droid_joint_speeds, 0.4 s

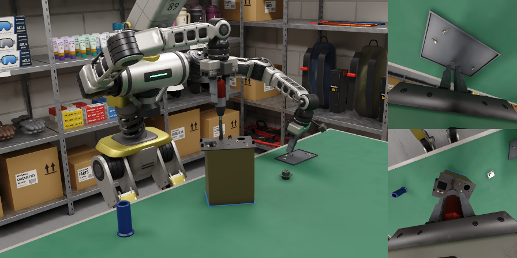R joints 117 10 -91 87 -64 94 -97, 394 22 1085, 1 0 -100, 8 100 0, 33. L joints 56 74 -74 86 -90 90 24, 341 451 791, -32 -7 -95, 22 -97 0, 8. Torso joints 373. Base. Camera 1397 -947 1420, -73 62 -30, 66 75 -4

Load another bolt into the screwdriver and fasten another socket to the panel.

[-0.01, -0.01, 0.00, -0.03, -0.01, 0.00, -0.02, 0.79, 0.00, 0.00, 0.00, 0.00, 0.00, 0.00, 0.00, 0.92, 0.000, 0.000, 0.000, 0.000]
